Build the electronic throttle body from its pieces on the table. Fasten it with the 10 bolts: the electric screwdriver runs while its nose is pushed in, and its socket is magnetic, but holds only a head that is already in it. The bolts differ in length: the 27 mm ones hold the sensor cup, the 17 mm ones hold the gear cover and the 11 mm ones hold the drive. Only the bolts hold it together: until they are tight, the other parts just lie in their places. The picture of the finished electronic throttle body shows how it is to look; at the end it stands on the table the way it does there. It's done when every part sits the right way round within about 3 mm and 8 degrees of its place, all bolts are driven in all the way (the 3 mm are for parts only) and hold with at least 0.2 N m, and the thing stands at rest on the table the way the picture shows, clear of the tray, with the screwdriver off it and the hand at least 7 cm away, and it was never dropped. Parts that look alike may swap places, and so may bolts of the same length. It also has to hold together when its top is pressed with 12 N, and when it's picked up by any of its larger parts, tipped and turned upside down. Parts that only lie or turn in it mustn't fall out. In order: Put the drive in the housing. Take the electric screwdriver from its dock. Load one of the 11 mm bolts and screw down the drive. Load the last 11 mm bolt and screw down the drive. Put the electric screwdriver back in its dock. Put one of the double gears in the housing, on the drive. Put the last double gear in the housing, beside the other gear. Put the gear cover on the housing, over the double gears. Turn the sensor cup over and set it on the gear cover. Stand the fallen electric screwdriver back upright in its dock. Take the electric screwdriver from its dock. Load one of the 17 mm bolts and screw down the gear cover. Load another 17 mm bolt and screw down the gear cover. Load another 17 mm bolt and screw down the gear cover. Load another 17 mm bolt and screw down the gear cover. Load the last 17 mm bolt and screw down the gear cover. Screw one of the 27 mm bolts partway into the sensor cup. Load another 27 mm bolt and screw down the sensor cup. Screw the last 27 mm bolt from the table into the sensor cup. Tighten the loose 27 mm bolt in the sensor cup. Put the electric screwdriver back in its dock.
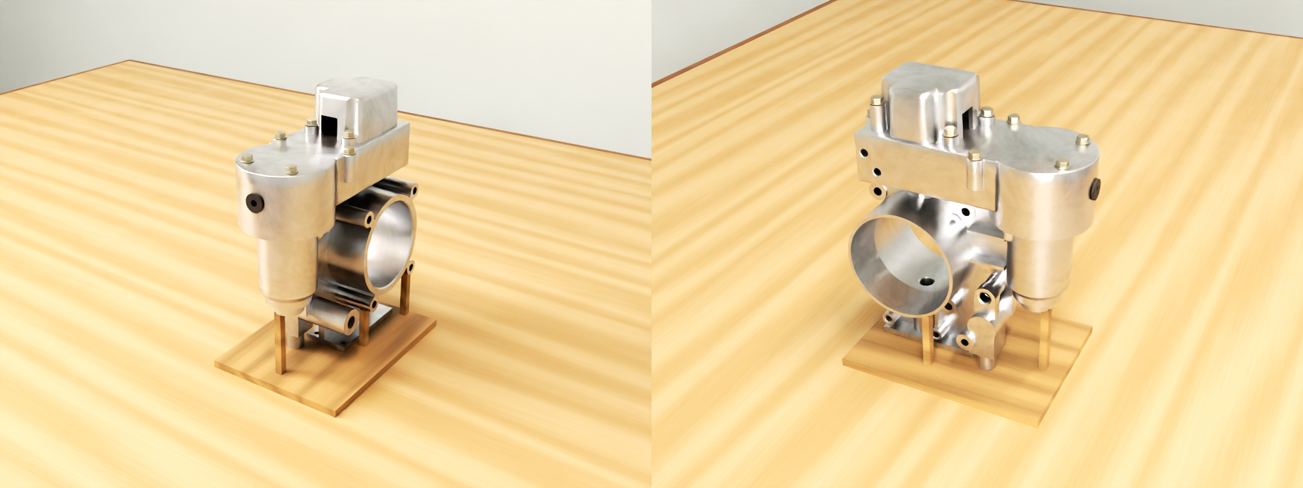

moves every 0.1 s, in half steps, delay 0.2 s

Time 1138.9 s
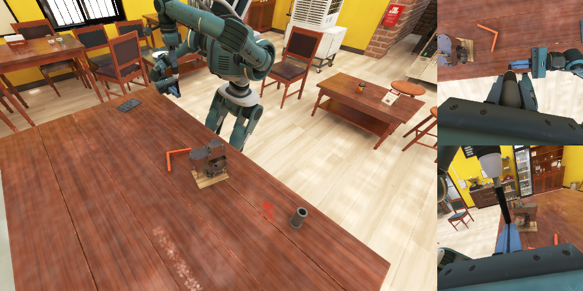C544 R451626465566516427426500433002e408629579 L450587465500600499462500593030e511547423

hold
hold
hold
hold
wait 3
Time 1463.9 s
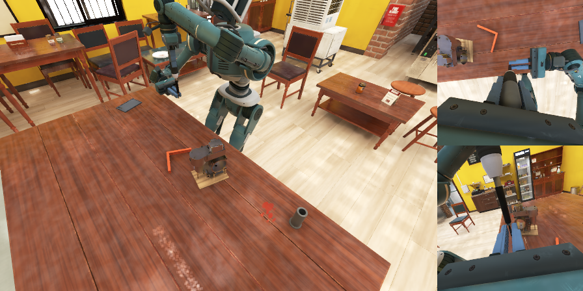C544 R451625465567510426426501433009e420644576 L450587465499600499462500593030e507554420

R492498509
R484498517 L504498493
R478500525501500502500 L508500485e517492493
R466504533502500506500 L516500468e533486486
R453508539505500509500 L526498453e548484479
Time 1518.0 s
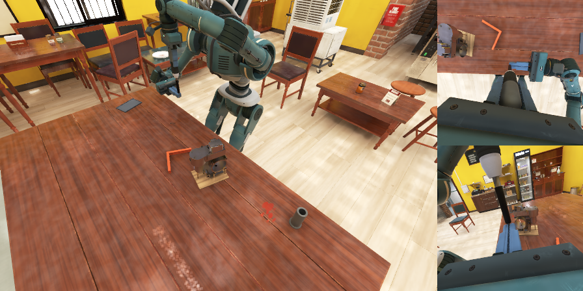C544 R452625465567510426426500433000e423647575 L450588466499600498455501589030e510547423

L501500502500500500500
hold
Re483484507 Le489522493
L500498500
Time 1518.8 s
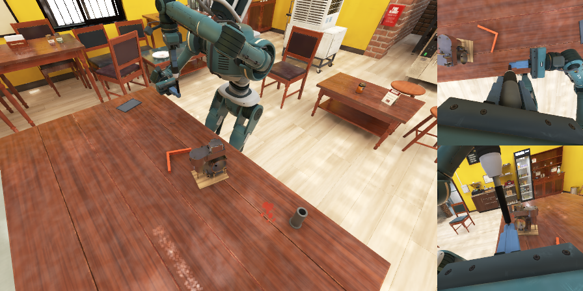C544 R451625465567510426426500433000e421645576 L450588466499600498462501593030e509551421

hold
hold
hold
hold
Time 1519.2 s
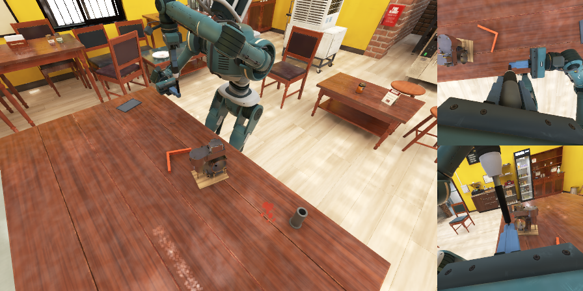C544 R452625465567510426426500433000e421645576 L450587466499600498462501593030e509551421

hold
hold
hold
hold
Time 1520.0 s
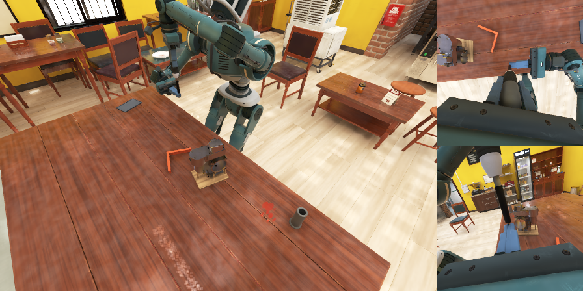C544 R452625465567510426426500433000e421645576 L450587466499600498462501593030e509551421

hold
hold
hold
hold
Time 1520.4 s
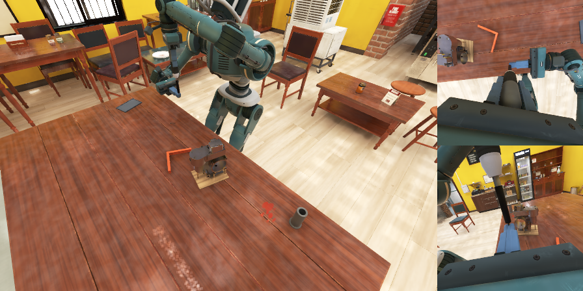C544 R452625465567510426426500433000e421645576 L450587466499600498462501593030e509551421

hold
hold
hold
hold
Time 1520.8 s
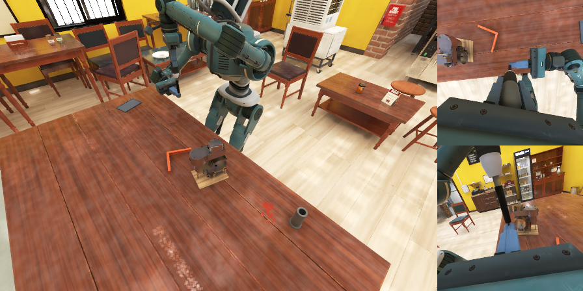C544 R452625465567510426426500433000e421645576 L450587466499600498462501593030e509551421

hold
hold
hold
hold
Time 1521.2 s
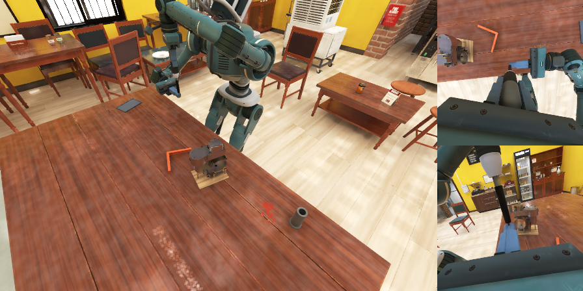C544 R452625465567510426426500433000e421645576 L450587466499600498462501593030e509551421

hold
hold
hold
hold
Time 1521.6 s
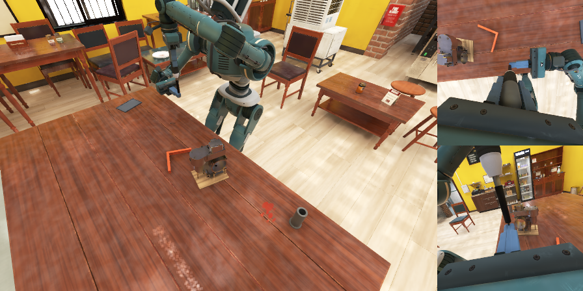C544 R452625465567510426426500433000e421645576 L450587466499600498462501593030e508551421

hold
hold
hold
hold
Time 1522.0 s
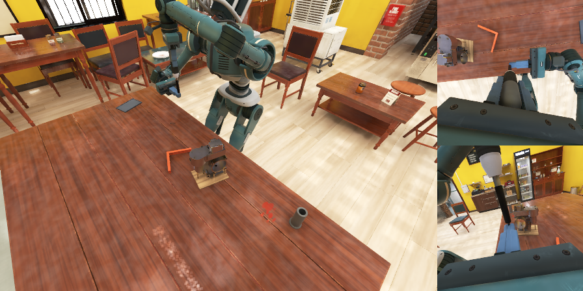C544 R452625465567510426426500433000e421645576 L450587466499600498462501593030e509551421

hold
hold
hold
hold
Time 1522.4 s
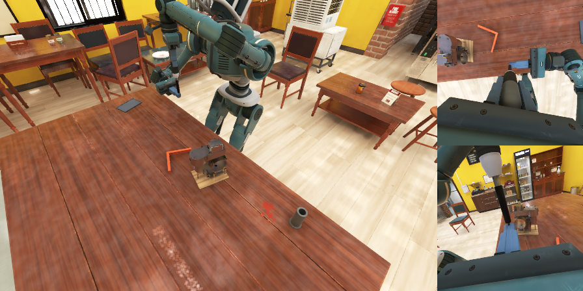C544 R452625465567510426426500433000e421645576 L450587466499600498462501593030e509551421

hold
hold
hold
hold
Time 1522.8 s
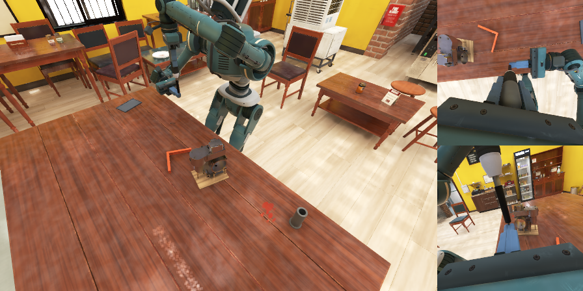C544 R452625465567510426426500433000e421645576 L450587466499600498462501593030e508551421

hold
hold
hold
hold
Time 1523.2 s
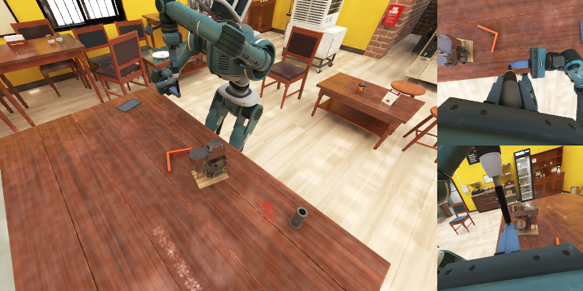C544 R452625465567510426426500433000e421645576 L450587466499600498462501593030e509551421

hold
hold
hold
hold
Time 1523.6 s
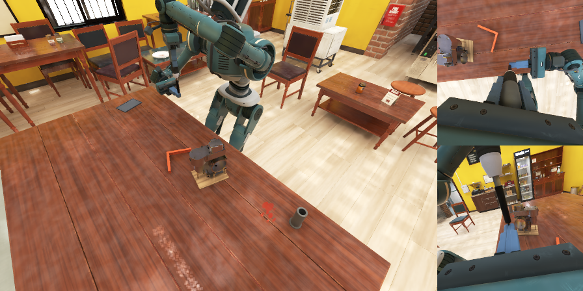C544 R452625465567510426426500433000e421645576 L450587466499600498462501593030e509551421

hold
hold
hold
hold
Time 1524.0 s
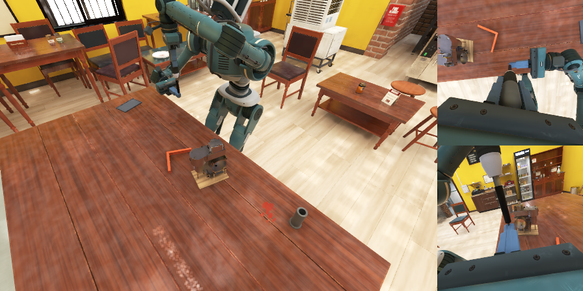C544 R452625465567510426426500433000e421645576 L450587466499600498462501593030e509551421

hold
hold
hold
hold
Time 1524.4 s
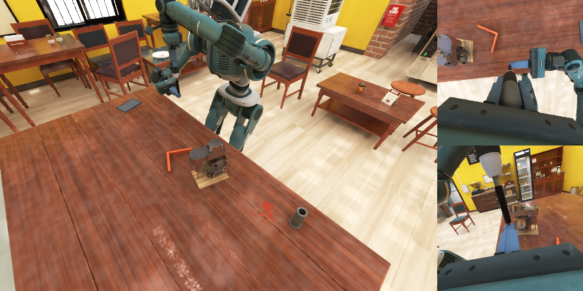C544 R452625465567510426426500433000e421645576 L450587466498600498462501593030e509551421

hold
hold
hold
hold
hold
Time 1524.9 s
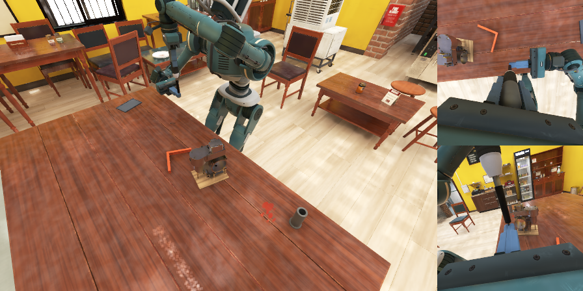C544 R452625465567510426426500433000e421645576 L450587466499600499462501593030e509551421

hold
hold
hold
hold
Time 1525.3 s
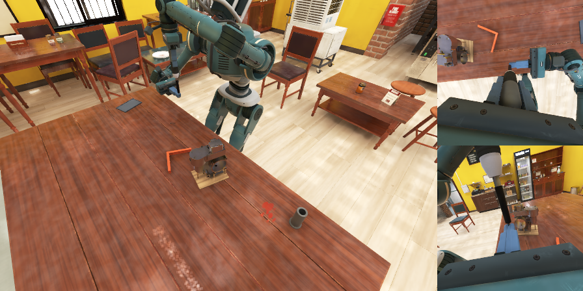C544 R452625465567510426426500433000e421645576 L450587466499600498462501593030e509551421

hold
hold
hold
hold
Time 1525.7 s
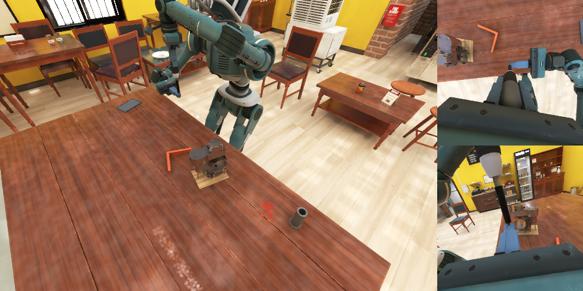C544 R452625465567510426426500433000e421645576 L450587466499600498462501593030e509551421

hold
hold
hold
hold
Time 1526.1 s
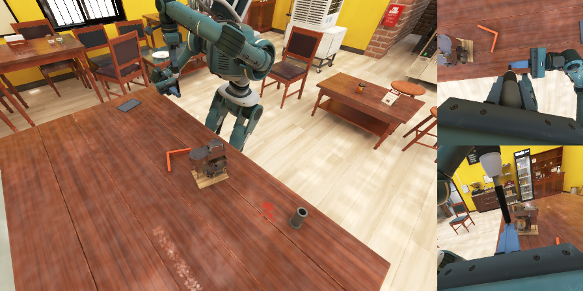C544 R452625465567510426426500433000e421645576 L450587466499600498462501593030e509551421

hold
hold
hold
hold
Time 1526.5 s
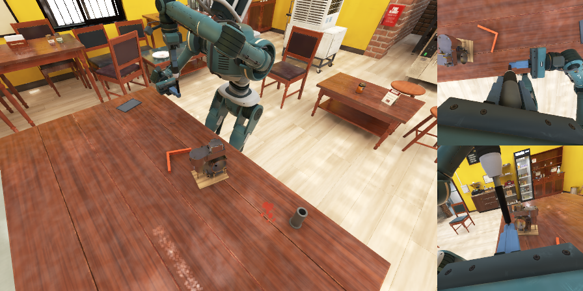C544 R452625465567510426426500433000e421645576 L450587466499600498462501593030e509551421

hold
hold
hold
hold
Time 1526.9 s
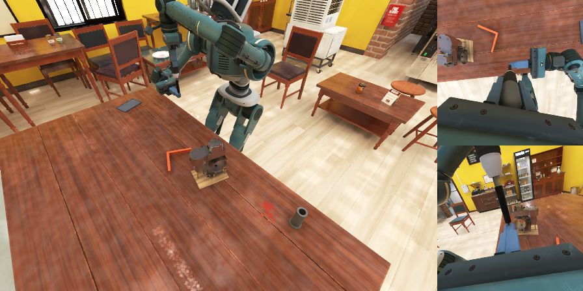C544 R452625465567510426426500433000e421645576 L450587466499600498462501593030e509551421

hold
hold
hold
hold
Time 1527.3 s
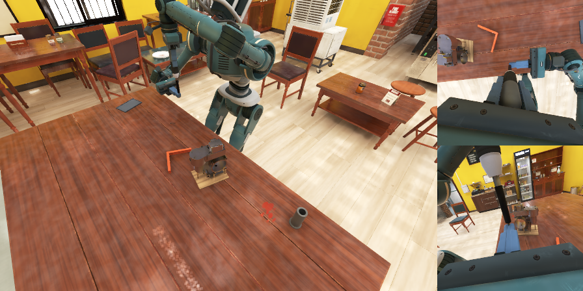C544 R452625465567510426426500433000e421645576 L450587466499600498462501593030e509551421

hold
hold
hold
hold
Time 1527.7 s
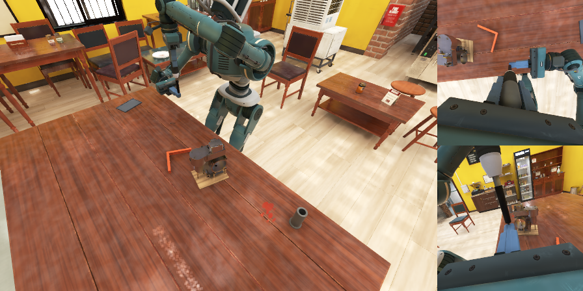C544 R452625465567510426426500433000e421645576 L450587466499600498462501593030e509551421

hold
hold
hold
hold
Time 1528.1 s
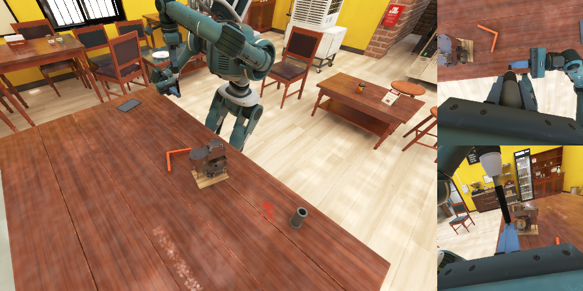C544 R452625465567510426426500433000e421645576 L450587466499600498462501593030e509551421

hold
hold
hold
hold
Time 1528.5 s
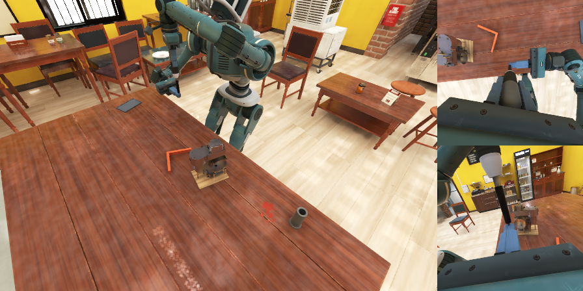C544 R452625465567510426426500433000e421645576 L450588466499600498462501593030e509551421

hold
hold
hold
hold
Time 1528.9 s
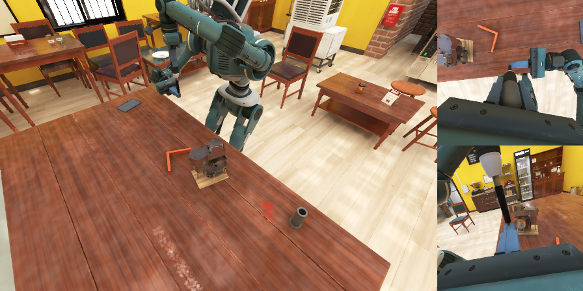C544 R452625465567510426426500433000e421645576 L450587466499600498462501593030e509551421

hold
hold
hold
hold
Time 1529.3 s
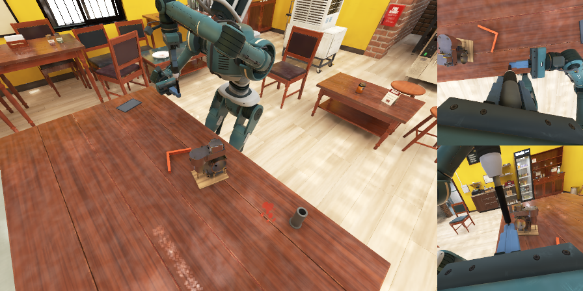C544 R452625465567510426426500433000e421645576 L450587466499600498462501593030e509551421

hold
R500500500500500500514
R500500500500500500506
hold
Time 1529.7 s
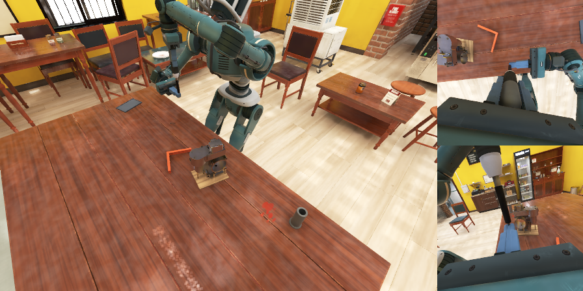C544 R452625465567510426426500433000e421645576 L450587466499600498462501593030e509551421

hold
R501500502500500500505
hold
R500500500500500500503
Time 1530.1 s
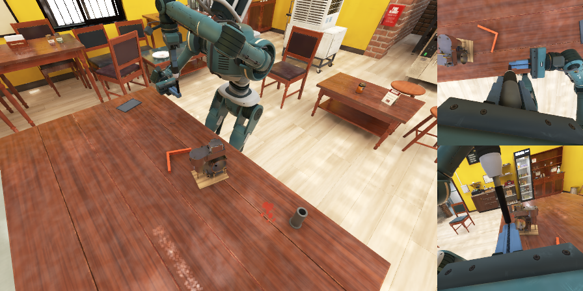C544 R452625465567510426426500433003e421645576 L450588466499600498462501593030e509551421

hold
R498500501
R495498506
R491498511 L501498498
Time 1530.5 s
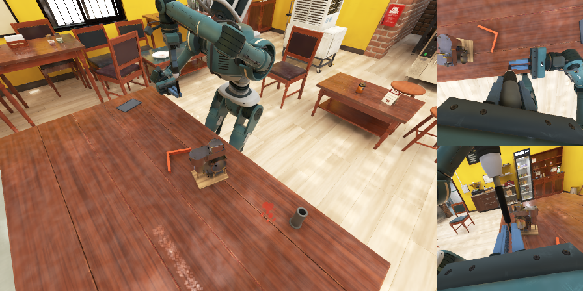C544 R452625465567510426426500433008e421645577 L450588466499600498462501593030e509551421

R484498517502500499500 L506498492
R480500523506500498500 L511500480
R475508528514502498500 L518500463e532498482
R474516531524506495500 L526500446e551490476
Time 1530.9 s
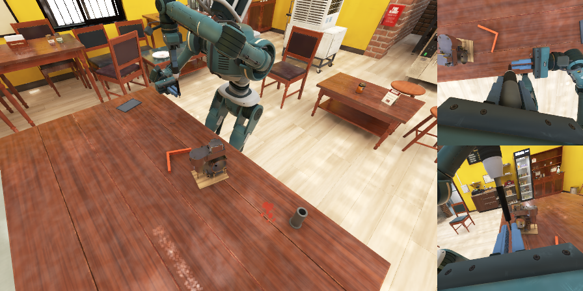C544 R449625467567510426426501433008e421644579 L451588465499600498462501593030e509551421

R475528528535508492500 L536500431
R478540525547510490500 L543502420
R481552520559516489500 L546504411
R485558519565522487506 L550504408
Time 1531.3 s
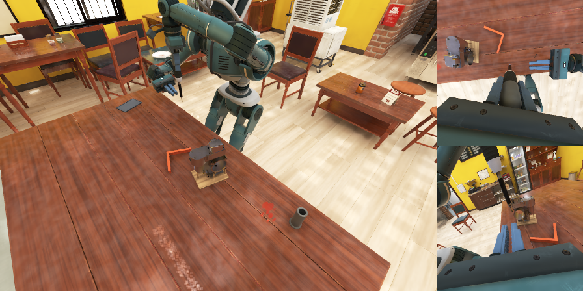C544 R444629474564520426424515437008e418638586 L456588454498600498462501593030e519551415

R485562519567526488500 L550502408e580508476
R483562520567530488500 L550502408500500500500
R483560522568534490500 L550502408e573514485
R484560524567540493500 L549506406
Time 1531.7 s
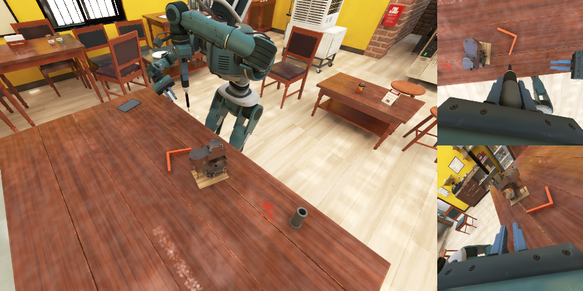C544 R440641478557547433419546463014e412629588 L466589435499600499462501593030e534555408

R483560522563544496500 L549502404
R483560520560546497500 L549502406
R483558520556550500503 L548502410
R483558520554554505500 L544506416
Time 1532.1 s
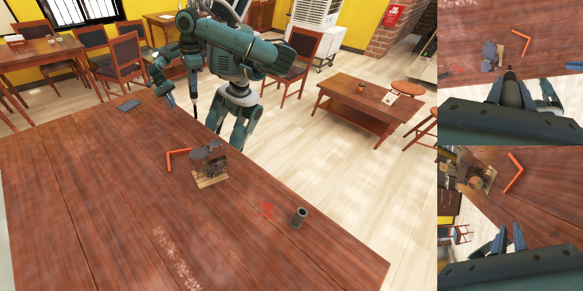C544 R437654482544574448419557512014e408626585 L477590415498600499462500593030e548560405

R483558522550556508495 L538514426
R484558524547558511500 L534522438e531514499
R484556524544558514500 L524530453
R484554524540556515500 L514534471
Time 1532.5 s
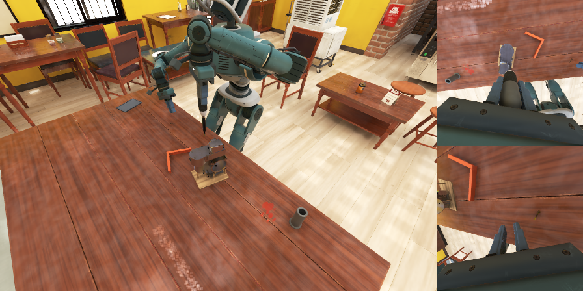C544 R433666487526591468433541562014e407627578 L487592396498600499462500593030e557565403

R485552521534550515500 L508538485
R491548517527540513500 L505532494
R493540512518528511500 L502522501
R494530508511518507500 L501512502
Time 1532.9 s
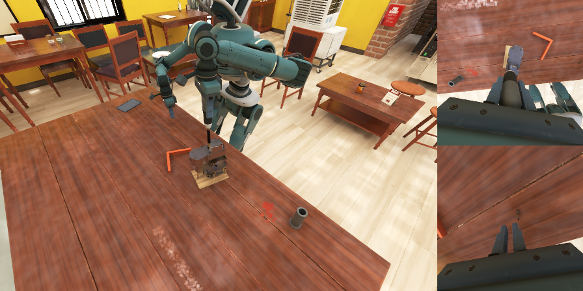C544 R430678491507599490462512592011e408632570 L490600389499600499462501593030e561568403

R497522505506510505500 L499506502
R499514502
R500506500 L500498500
hold
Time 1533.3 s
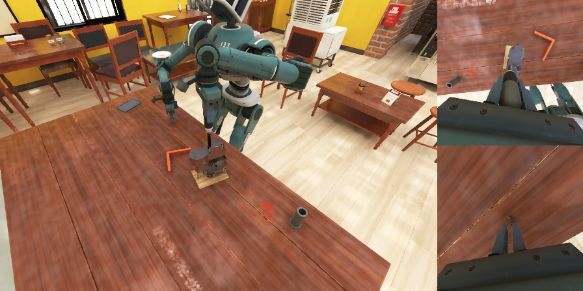C544 R429685493500600499477501597011e410635567 L491604389499600499462501593030e562570403

R500500500
hold
hold
hold
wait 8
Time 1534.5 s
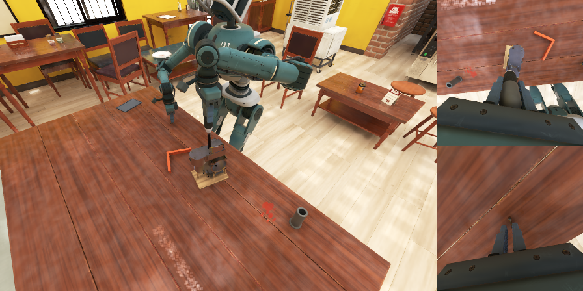C544 R429686493500600499477501597011e410635567 L491604389499600499462501593030e562570403

hold
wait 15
R500504500
R501508502
R501510502
